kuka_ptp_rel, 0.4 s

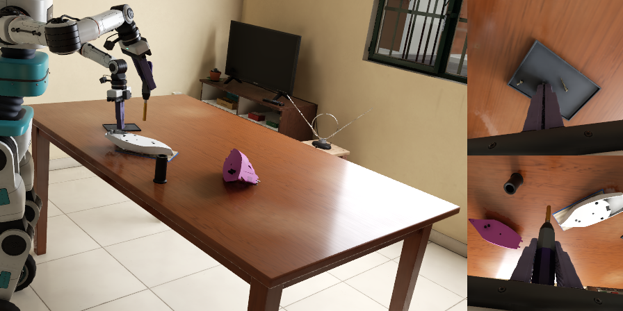R joints 97 59 -84 120 -97 77 -142, 491 -195 312, 42 20 -89, -42 91 1, 29. L joints 43 56 -67 106 59 -74 17, 418 271 16, 9 -5 -99, 51 86 0, 2. Torso joints 406. Base. Camera 335 -2084 726, 24 92 -32, 97 -21 12

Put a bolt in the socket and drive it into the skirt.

R: PTP_REL {A1 0.11, A2 -2.70, A3 0.02, A4 -0.25, A5 0.33, A6 1.04, A7 1.65}
R: GRIP(19.0)
L: PTP_REL {A1 0.60, A2 0.71, A3 0.52, A4 1.71, A5 0.36, A6 -0.94, A7 0.15}
L: GRIP(0.0)
